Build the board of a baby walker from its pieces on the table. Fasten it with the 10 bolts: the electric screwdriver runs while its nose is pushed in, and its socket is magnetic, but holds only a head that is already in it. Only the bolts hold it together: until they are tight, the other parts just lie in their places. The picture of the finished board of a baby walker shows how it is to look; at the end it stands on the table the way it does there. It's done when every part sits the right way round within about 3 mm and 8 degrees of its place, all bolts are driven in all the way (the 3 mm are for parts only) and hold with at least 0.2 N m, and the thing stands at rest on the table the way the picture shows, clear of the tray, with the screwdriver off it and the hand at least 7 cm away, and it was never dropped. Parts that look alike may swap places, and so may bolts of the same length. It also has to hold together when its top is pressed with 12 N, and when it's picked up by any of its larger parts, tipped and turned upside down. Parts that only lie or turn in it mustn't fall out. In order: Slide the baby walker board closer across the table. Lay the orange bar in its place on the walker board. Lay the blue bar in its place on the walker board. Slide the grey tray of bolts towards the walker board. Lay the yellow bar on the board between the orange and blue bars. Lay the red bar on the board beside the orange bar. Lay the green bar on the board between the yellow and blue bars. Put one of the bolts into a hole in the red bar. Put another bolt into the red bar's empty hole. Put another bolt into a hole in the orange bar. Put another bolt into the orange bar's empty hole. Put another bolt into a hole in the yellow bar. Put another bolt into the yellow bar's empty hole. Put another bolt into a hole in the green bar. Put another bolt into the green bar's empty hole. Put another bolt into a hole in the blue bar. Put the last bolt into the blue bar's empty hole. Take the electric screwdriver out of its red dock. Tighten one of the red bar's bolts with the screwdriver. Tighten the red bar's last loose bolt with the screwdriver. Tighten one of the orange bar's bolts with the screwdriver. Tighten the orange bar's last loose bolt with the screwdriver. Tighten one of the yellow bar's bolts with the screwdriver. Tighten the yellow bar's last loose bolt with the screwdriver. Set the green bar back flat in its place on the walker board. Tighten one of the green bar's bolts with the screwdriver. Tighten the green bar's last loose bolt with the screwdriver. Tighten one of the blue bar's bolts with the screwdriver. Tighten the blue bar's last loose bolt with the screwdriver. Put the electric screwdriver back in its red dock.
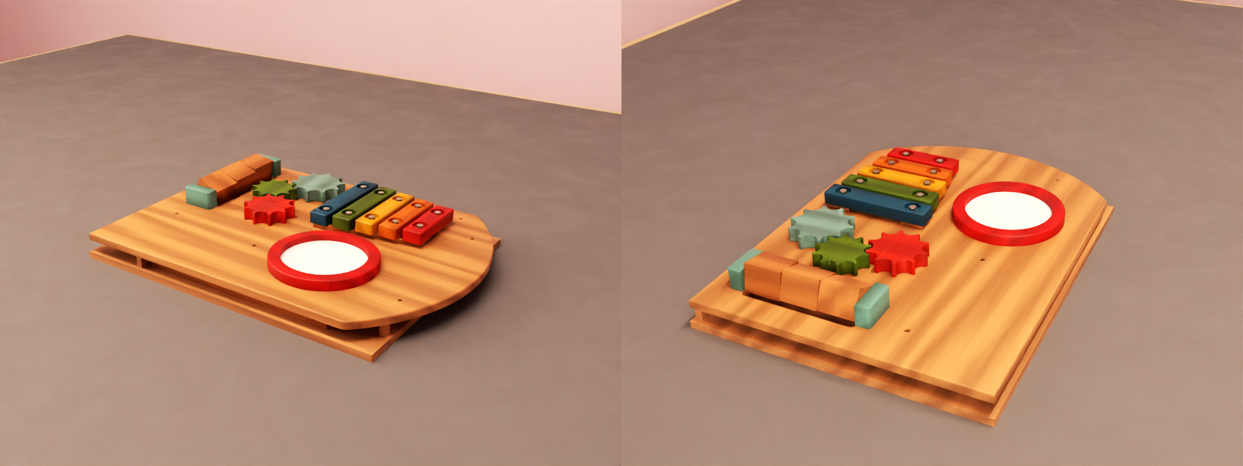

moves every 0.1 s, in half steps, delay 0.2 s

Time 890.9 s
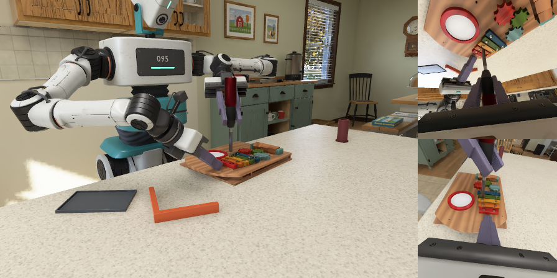C514 R505561420560564548563499423000e393520412 L515534430508558419600499509029e560496540

hold
hold
hold
hold
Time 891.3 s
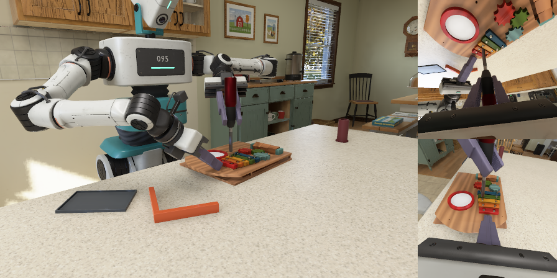C514 R505561420560564548563499423000e393520412 L515534430508558419600499509029e560496540

hold
hold
hold
hold
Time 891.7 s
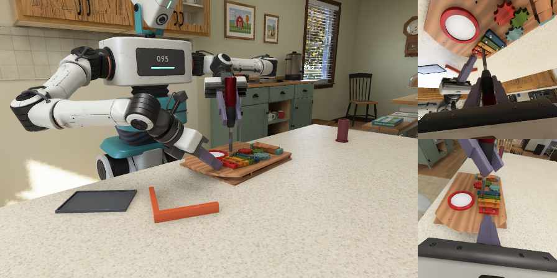C514 R505561420560564548563499423000e393520412 L515534430508558419600499509029e560496540

hold
hold
hold
hold
